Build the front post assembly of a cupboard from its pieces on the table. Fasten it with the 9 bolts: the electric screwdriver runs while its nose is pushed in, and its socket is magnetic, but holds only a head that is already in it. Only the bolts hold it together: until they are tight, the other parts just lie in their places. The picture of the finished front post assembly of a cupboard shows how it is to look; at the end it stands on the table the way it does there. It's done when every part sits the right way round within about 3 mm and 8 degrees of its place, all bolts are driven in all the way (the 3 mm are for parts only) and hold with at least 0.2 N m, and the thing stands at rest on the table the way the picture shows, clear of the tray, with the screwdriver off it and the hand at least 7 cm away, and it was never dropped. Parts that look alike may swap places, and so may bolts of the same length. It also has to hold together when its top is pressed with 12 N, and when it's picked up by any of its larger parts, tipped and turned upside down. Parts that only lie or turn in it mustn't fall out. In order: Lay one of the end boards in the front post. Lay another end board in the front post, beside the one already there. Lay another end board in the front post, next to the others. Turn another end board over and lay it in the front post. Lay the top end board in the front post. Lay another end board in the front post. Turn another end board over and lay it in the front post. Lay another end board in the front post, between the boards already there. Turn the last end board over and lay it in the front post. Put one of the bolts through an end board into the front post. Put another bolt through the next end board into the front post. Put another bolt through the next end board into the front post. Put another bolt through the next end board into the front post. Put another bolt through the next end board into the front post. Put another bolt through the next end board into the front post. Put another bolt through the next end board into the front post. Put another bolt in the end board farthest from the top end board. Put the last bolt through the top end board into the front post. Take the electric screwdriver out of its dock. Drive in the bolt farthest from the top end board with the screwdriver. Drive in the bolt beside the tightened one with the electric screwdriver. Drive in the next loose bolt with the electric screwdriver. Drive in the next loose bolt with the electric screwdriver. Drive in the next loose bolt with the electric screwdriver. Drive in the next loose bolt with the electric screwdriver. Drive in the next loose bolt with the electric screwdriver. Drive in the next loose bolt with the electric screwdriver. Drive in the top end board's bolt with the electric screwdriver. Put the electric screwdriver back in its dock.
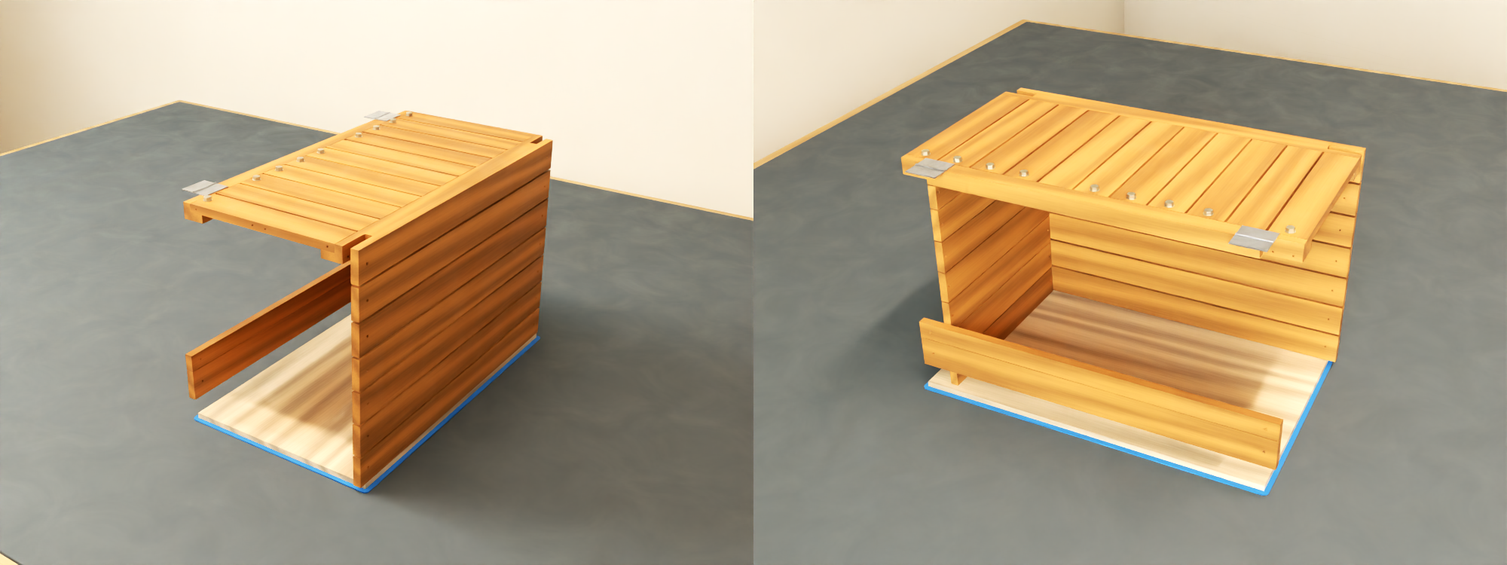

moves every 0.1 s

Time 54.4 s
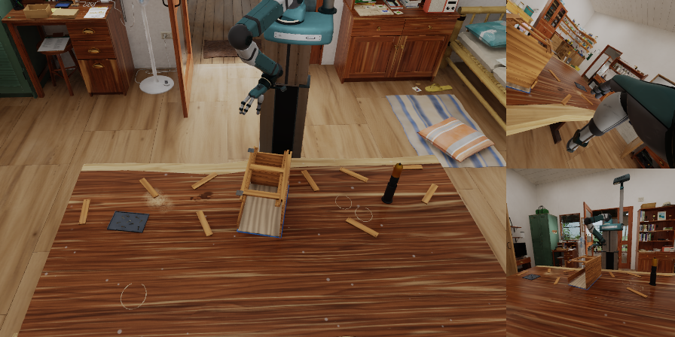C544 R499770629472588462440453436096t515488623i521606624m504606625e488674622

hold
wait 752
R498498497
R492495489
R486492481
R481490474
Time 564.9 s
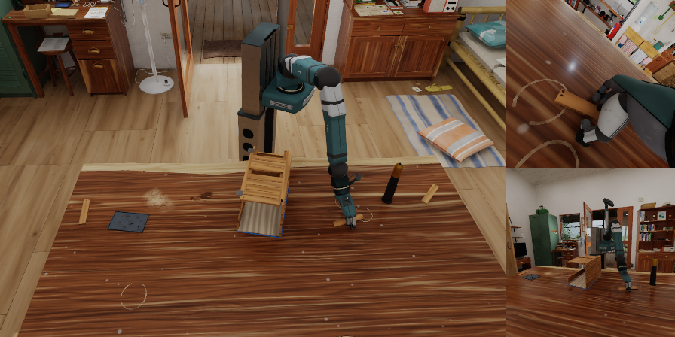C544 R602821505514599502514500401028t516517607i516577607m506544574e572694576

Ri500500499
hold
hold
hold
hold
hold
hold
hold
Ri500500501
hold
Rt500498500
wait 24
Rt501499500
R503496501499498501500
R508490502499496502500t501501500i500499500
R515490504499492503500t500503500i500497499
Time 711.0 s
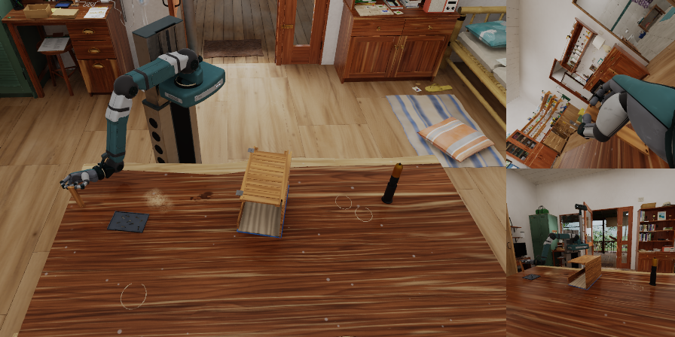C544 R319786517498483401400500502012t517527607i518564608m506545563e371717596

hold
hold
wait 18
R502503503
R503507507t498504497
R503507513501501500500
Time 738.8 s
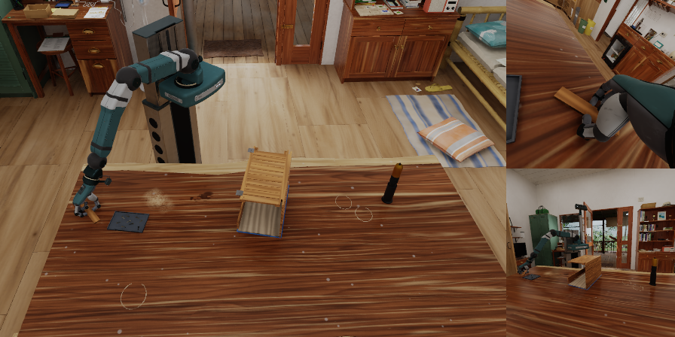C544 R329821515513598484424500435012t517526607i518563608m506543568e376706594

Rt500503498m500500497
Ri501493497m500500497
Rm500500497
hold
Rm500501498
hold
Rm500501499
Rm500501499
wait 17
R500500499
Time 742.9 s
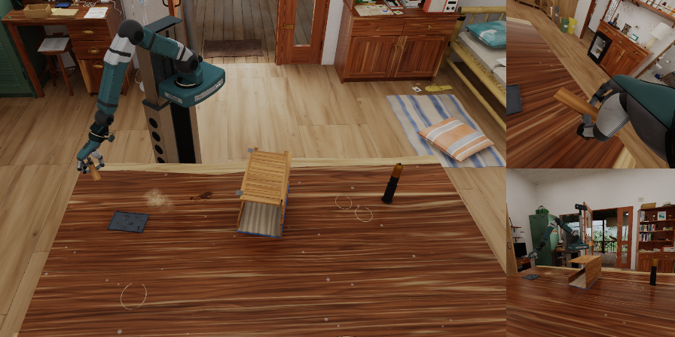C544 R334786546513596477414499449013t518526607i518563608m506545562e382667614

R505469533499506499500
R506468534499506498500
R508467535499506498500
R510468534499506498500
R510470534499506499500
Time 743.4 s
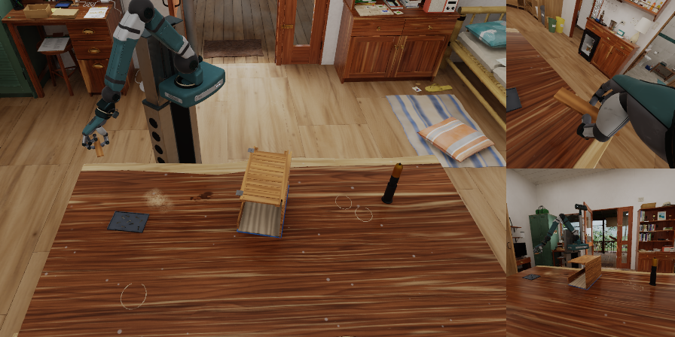C544 R338769564512595472409500459013t518526607i518563608m506545562e392651630

R509471533499505499500
R508474529499505499500
R508478524499504499500
R506483517500503499500
R503488512500502499500
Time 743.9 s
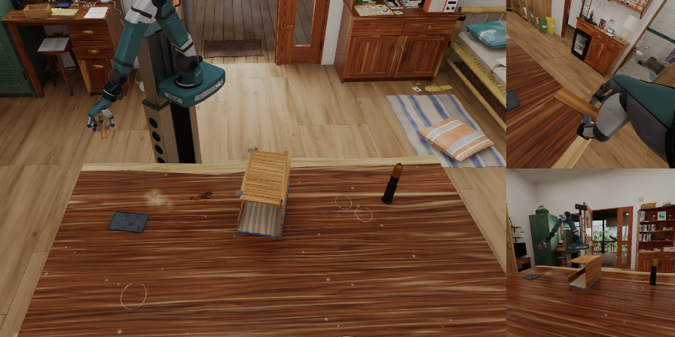C544 R343757576511594469406500467013t518526607i518563608m506545562e404642644

R501494506
R500498502
hold
hold
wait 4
R501500500 B501500503
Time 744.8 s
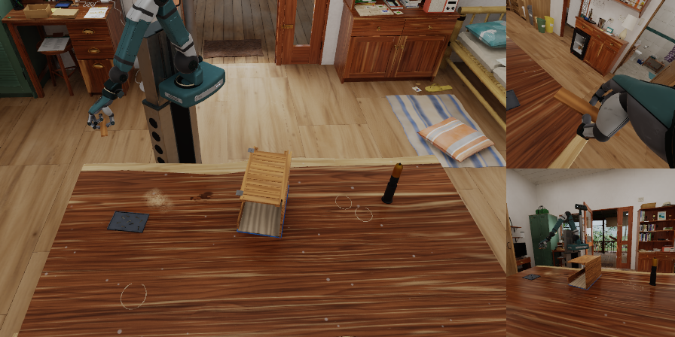C544 R343756577511594469406500467013t518526607i518563608m506545562e406641646

R503500498500499500500 B504500510
R507500495500498500500 B508500519
R511500493500497500500 B512500526
R512500492500497500500 B516500533
R512499492500497500500 B520501541
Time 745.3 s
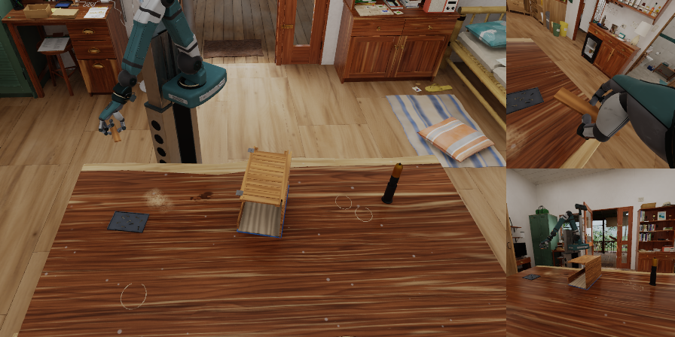C544 R360756566515594471411500455013t518526607i518563608m506545562e413641642

R513499493500496500500 B523501548
R514500494500497500500 B526501553
R512500495500497500500 B529501558
R511500496500497500500 B531501564
R511500496500497500500 B532501569
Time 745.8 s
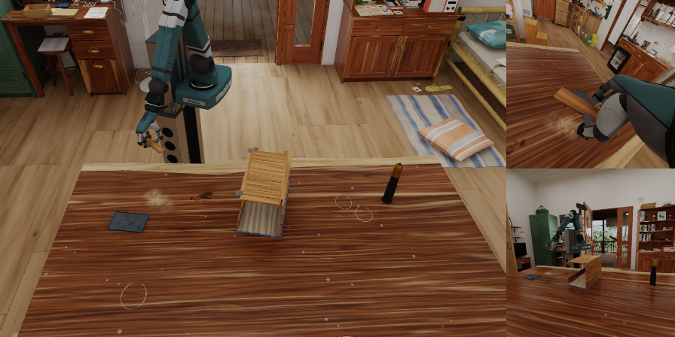C544 R405756548523594476428500431013t518526607i518563608m506545562e434641636

R511500498 B533501574
R510500499500498500500 B534502577
R508500499500498500500 B535502579
R506500500 B535502578
B534502577
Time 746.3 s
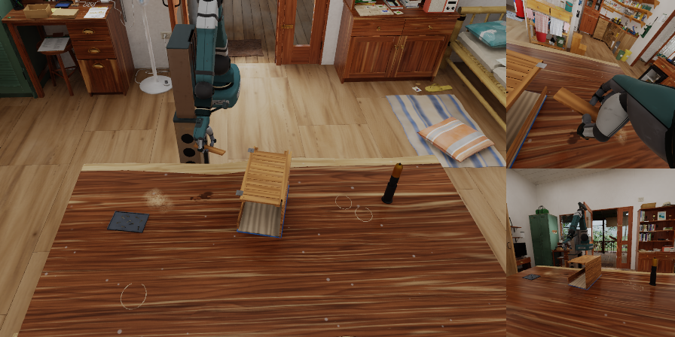C544 R463756543529594485454500411013t518526607i518563608m506545562e462641636

B533502576
R499500500 B531502573
R497500500500501500500 B529502569
R493499499 B527501563
R491499498500502500500 B525501556
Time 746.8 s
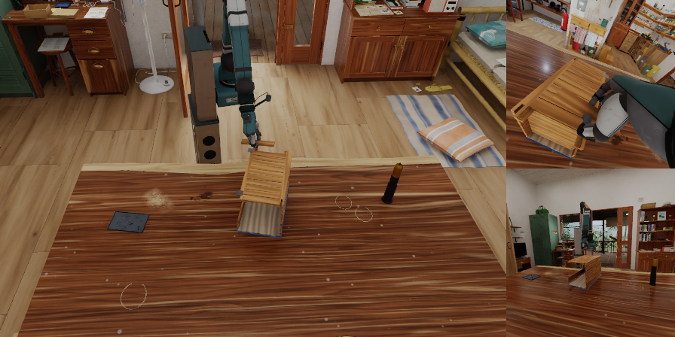C544 R509756554532595493479500402013t518526607i518563608m506545562e484641643

R490500497500503500500 B522501550
R489500496500503500500 B518501544
R488500495500503500500 B514500535
R486500494500504500500 B511500526
R485500493500504500500 B507500518
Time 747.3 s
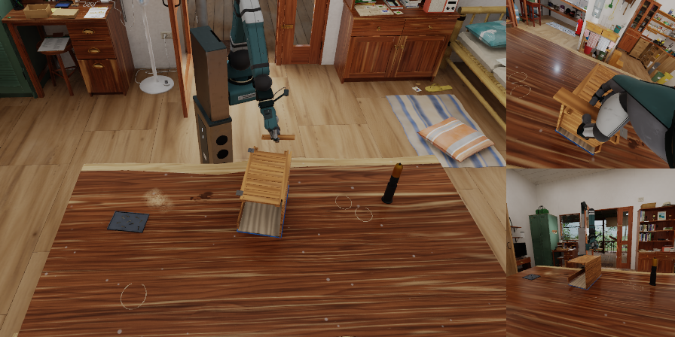C544 R528756562533594496488500401013t518526607i518563608m506545562e494641648

R486500493500504500500 B503500510
R486500493500504500500
R487500494500503500500
R492499496
R495499498499501500500
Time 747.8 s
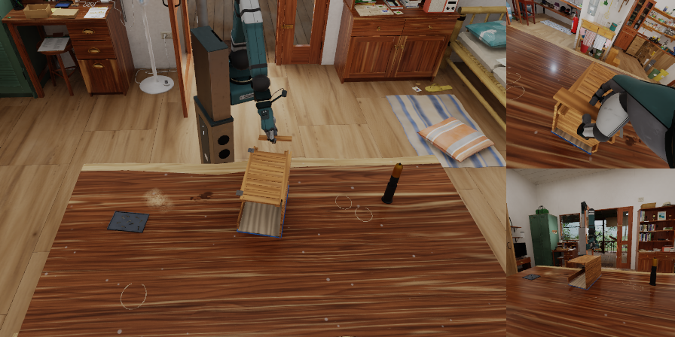C544 R524756560532594495484500401013t518526607i518563608m506545562e494641648

R497500499
R498500499
R499500499
R499500499
hold
R500500500500500500500
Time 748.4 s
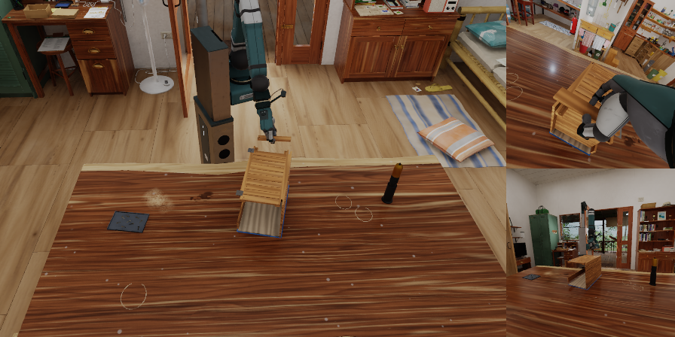C544 R523756560532594494483500401013t518526607i518563608m506545562e494641648

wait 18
Rt500502498
hold
R499503500
R496510499500500501500
R494516497
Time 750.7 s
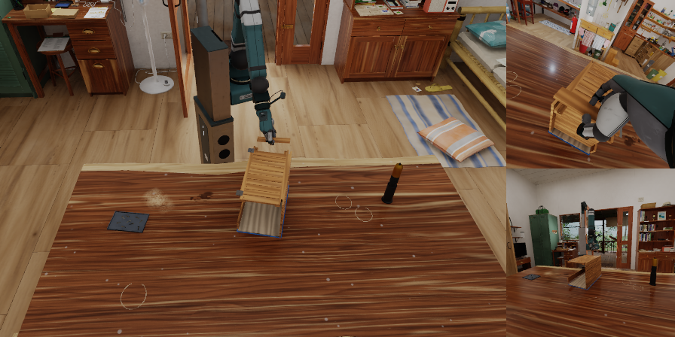C544 R522759559532595494483499401013t518526607i518563608m506545562e494642646

R494518496500501501500
R495515496
R497511498
R498508500
R499506500
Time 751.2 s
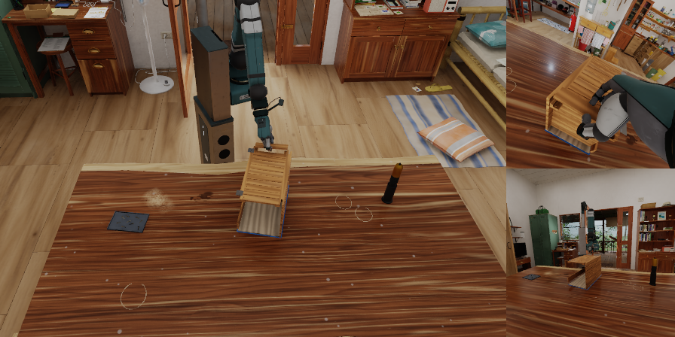C544 R521765558531595494482499402013t518526607i518563608m506545562e495644640

R499506500
R499506500
R500506500
R500505501
R500504501
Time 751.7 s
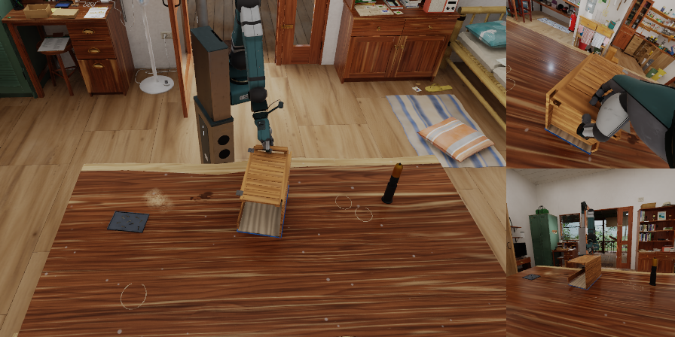C544 R520768558531595494482499402013t518526607i518563608m506545562e496645637

R500503501
R500501500501500500500
R500500500
hold
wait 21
R499501500
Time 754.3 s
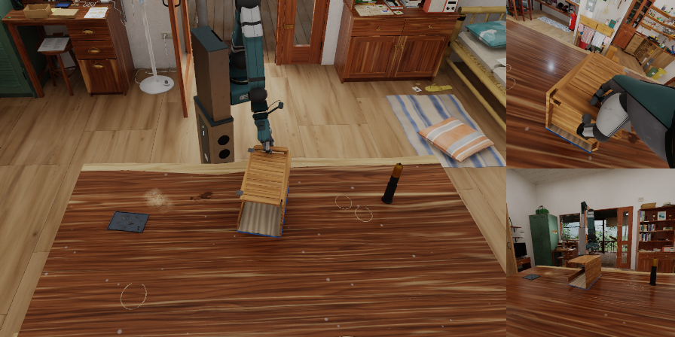C544 R520769559531595494482500402013t518526607i518563608m506545562e496646636

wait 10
Ri501493497
hold
Rt499502498
hold
hold
hold
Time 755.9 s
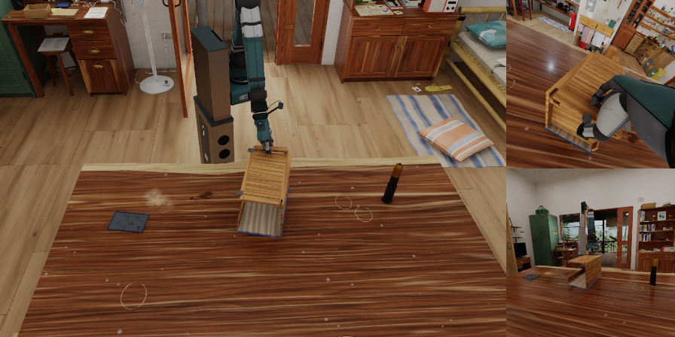C544 R520769559531595494482500402013t518526607i518563608m506545562e496646636

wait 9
Rt499501499i500496498
Rt501500500i500499500
Rt500498500i500502500
Rt500495501i500505500
R499497500t499498500i500502500
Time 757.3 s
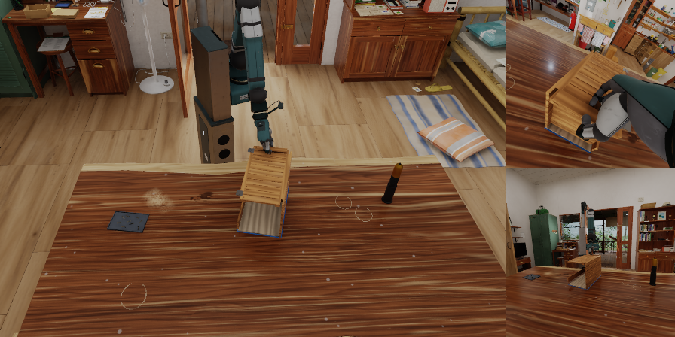C544 R520769559531595494482500402016t518524607i518565608m506545562e496646636

R499491501500500500500t499496500i499508500m500499504
R499488501t499498499i499508499m500499506
R500488500m500500506
R500491500i499502500m500500506
Rm500500505
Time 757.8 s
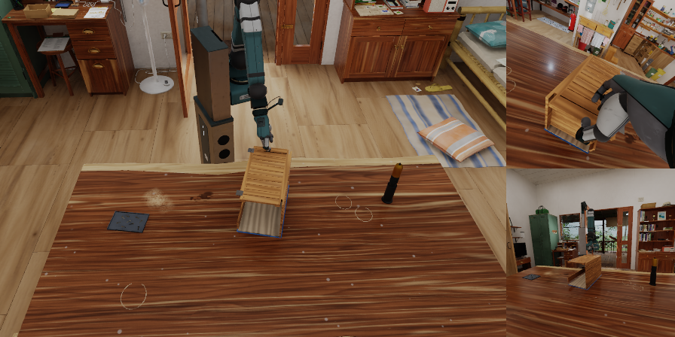C544 R520764559531595494482500402024t517520606i517574608m506544570e495644641

Rm500499504
R500500500
hold
Rm500500501
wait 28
R501500500t500505500i500495500
R507502499499499499500
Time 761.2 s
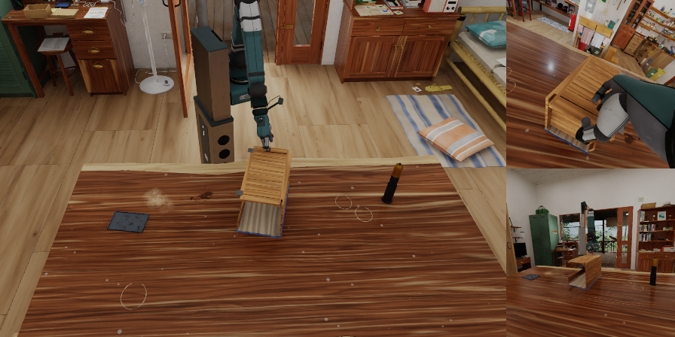C544 R520764559531595494482500402021t517521606i517572608m506543574e495644641

R514504497499498499500t501509500i501491500
R520506496498497498500t501509500i501495500
R523506497498497498500t501508500i501491500
R519506499498497498500t500506500i500495500
R514505499t500499500i501494500
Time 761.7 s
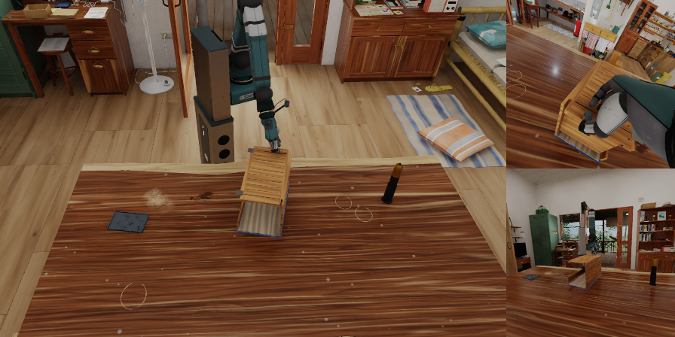C544 R529767557534594493487497401003t518533607i518561608m506543574e498646636

R509505499499499499500t500498500i501496500
R505505500t500501500
R502506501t500503500
R500505500t500504500
R500503500t500501499i500499499
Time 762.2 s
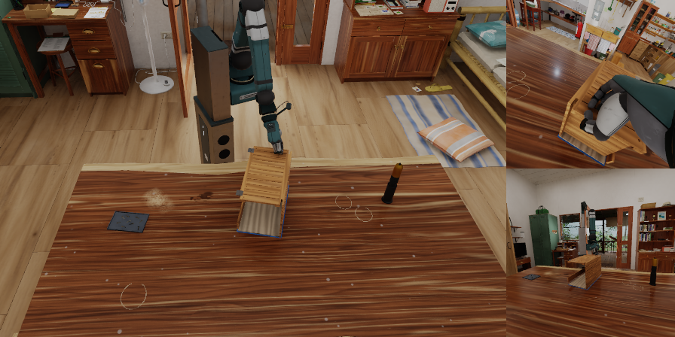C544 R532770557535594493488497401000t518535607i519557608m506543574e500648634

Rt500501498i500497498m500500499
Rt500503498i500495498m500500497
Rt501504498i501495498
Rt501504499m500500497
Rt500500502i499504502m500500502
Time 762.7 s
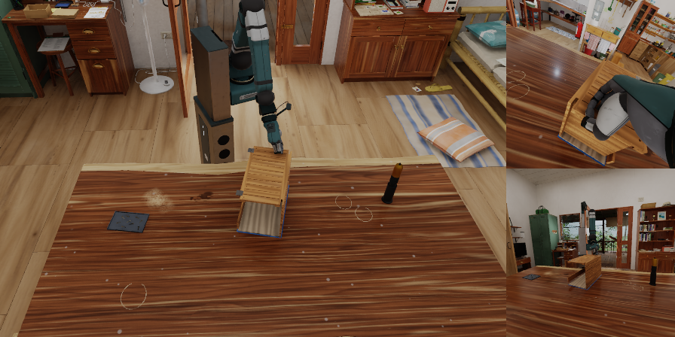C544 R532770557535593492488497401000t518539604i520552606m507543571e500648633

hold
R500500499
R501501499m500500501
R501501499
hold
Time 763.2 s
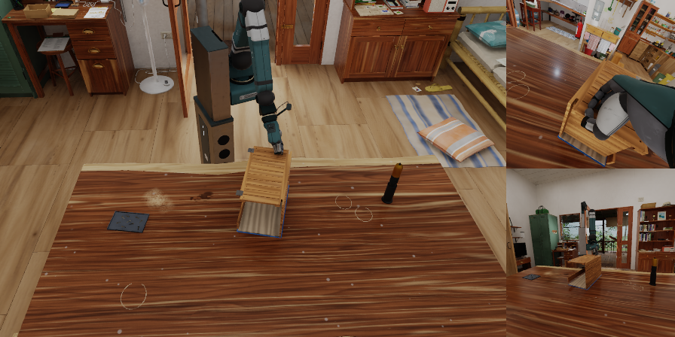C544 R532770556535593493488497401000t518538606i519556608m507543574e500648633

hold
hold
hold
hold
Rt499499501
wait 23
R500497500
R500493500
R500490500
R499490500
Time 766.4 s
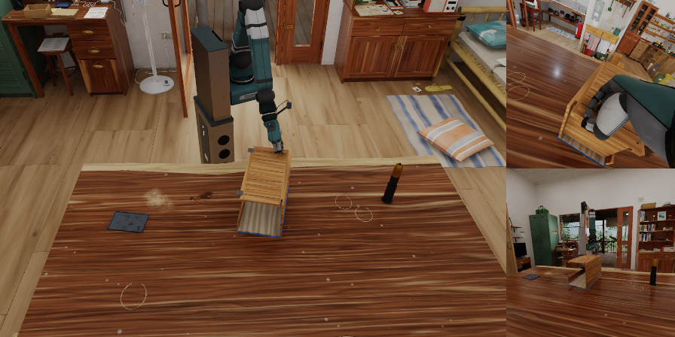C544 R532767556535593492488497401000t517537607i519556608m507543574e499647635

R500494500
Rt500501500
hold
R500500500
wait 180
R500498500
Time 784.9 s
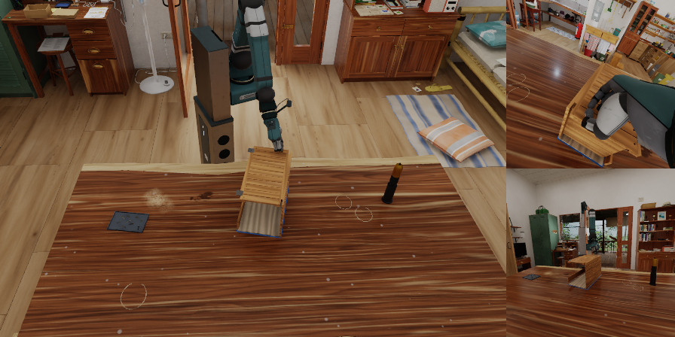C544 R532766556535593493488497401000t517538607i519556608m507543574e499646636

R502490500
R507483498500498501500t500499500
R521484493499493502500
R535490487498489504500
R544495484498486505500
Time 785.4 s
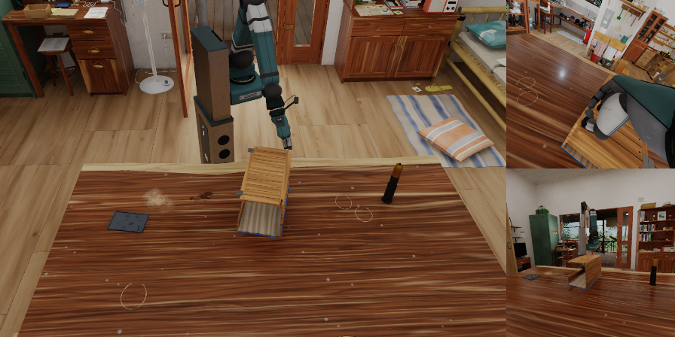C544 R542760552531595495500495400000t517537607i519556608m507543574e500646638

R549497484497485505500i500501500
R550498487497485505500
R551498489497486505500
R552498492496486504500
R553498495496486504500
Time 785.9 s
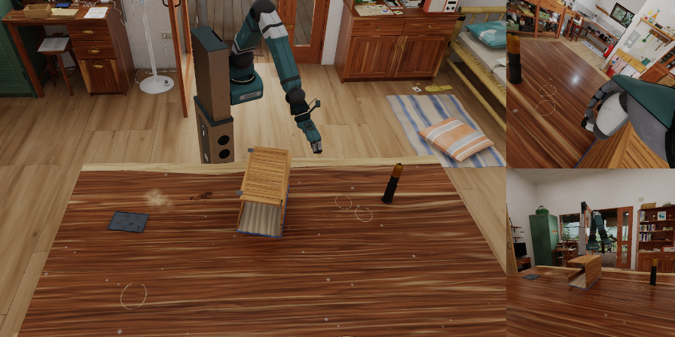C544 R568759545523597497527491404000t517537607i519557608m507543574e511652631

R553499498496486504500
R554500500496486504500t501499500i500501500
R553500503496486503500
R552500505496487503500
R548500506496488503500
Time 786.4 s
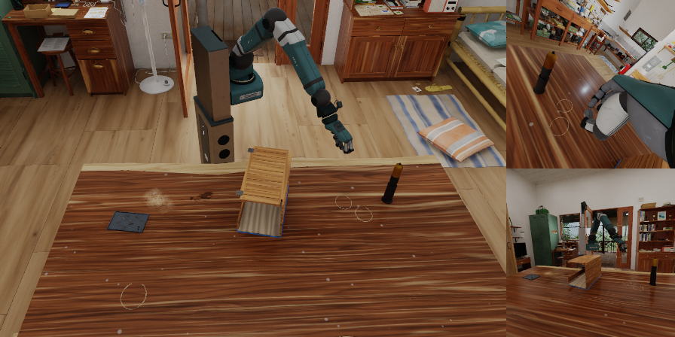C544 R595758545516599495551488415000t518537607i519558608m507543574e523659627

R542501505497490502500
R532501505498493502500
R522501504498495501500
R511500503499497500500
hold
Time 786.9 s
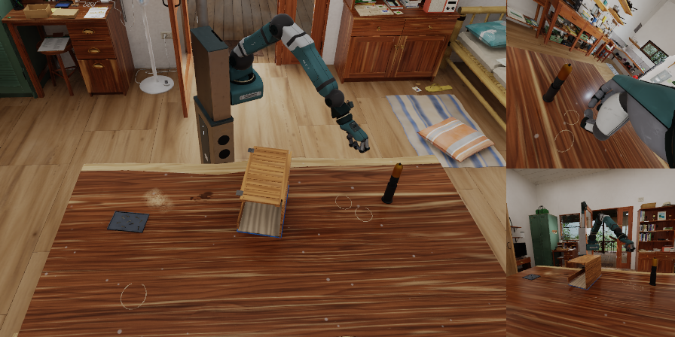C544 R607759546513599494560487421000t518536607i519558608m507543574e530665625

hold
hold
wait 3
B500500496
R495500495500501500500 B500500485
R486500485500503500500 B500500469
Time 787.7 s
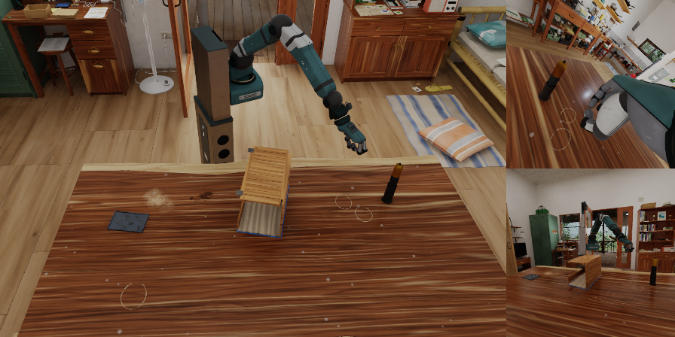C544 R602759541513599493557487419000t518536607i519558608m507543574e529665624

R477500475500505500500 B500500454
R473500473500506500500 B500500442
R472500476500506500500 B500500433
R476499482500505500500 B500500429
R482499489500503500500 B500500430
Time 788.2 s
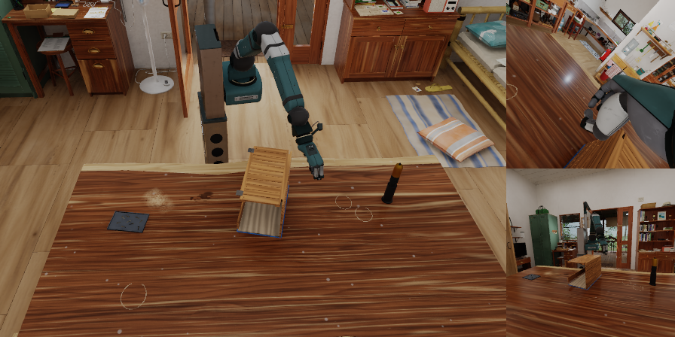C544 R555759506510599490527487405000t518536607i519558608m507543574e513666610

B500500435
R502500502 B500500442
R513500506500498500500 B500500454
R523500509499496500500 B500500469
R532500513499494500500 B500500486
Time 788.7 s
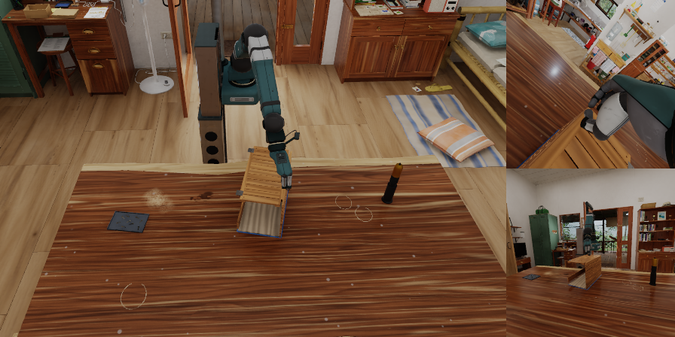C544 R532759496509599488514487402000t518536607i519558608m507543574e503666604

R537500515500493500500 B498500497
R533499514500494500500 B493500501
R522500509500496500500 B486500501
R510500505 B479500500
R505500503 B473500500
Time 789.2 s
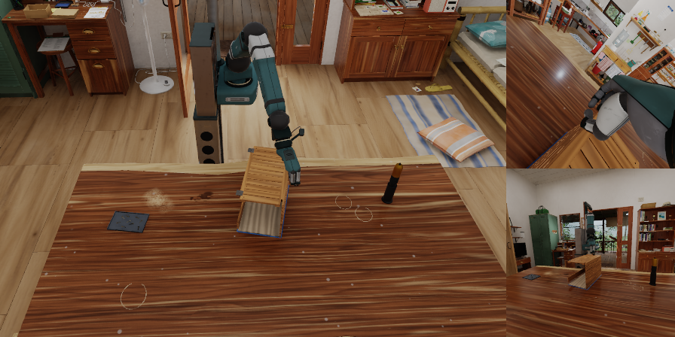C544 R537759501510599488521487403000t518536607i519558608m507543574e502665606

R502499501 B468500500
B463500500
R500500500500500500500 B457500500
B452500500
B447500499
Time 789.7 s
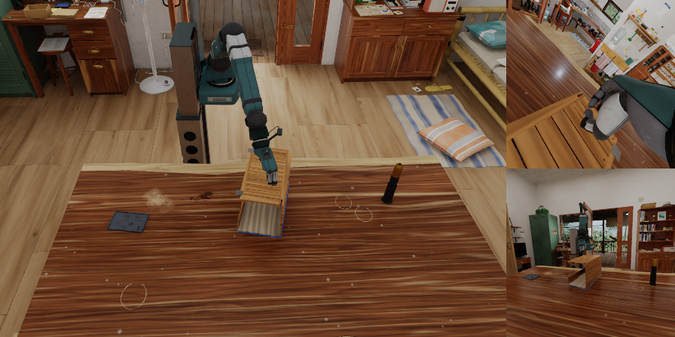C544 R516759501510599488522487403000t518536607i519558608m507543574e481665606

B442500499
R499500500 B438500500
B435500500
B433500500
B431500499
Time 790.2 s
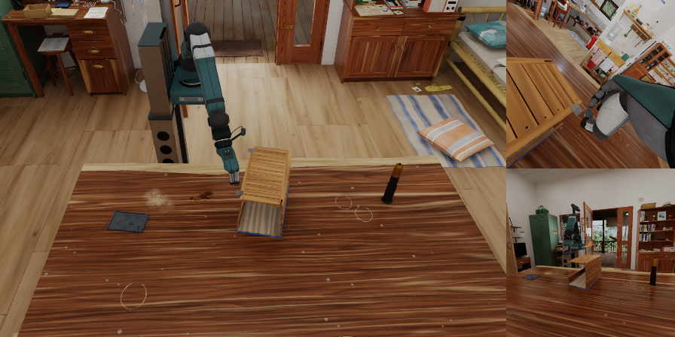C544 R481759501510599488521487403000t518536607i519558608m507543574e448665606

B428500499
B426500499
B426500500
B426500500
B426500500
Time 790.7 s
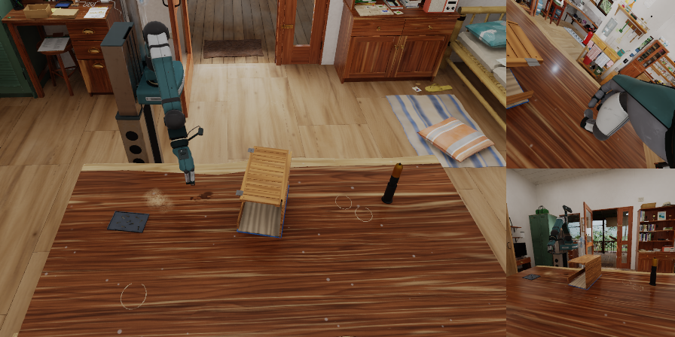C544 R441759501510599488521487403000t518536607i519558608m507543574e408665606

B426500500
B428500500
B430500499
R500500500 B432500499
B435500500
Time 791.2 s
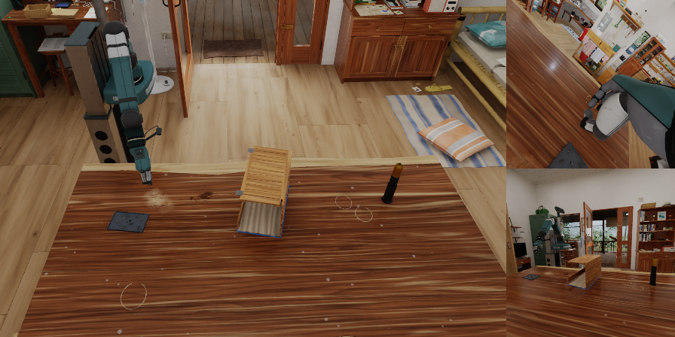C544 R403759501510599488521487403000t518536607i519558608m507543574e370665606

R500499500 B439500500
B443500500
B447500499
B452500499
B457500500
